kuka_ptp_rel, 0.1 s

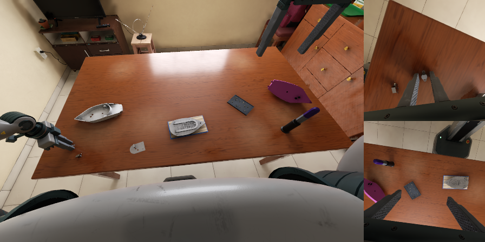R joints 102 60 -70 114 -71 115 -121, 486 -355 457, 0 0 -100, 0 100 0, 128. L joints 67 83 -102 103 -103 57 -35, 419 578 15, 1 0 -100, 86 51 1, 30. Torso joints 746. Base. Camera 121 -6 695, 50 -5 -86, -9 -100 0

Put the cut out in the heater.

L: PTP_REL {A1 0.01, A2 -0.07, A3 0.01, A4 -0.07, A5 0.08, A6 0.05, A7 0.22}
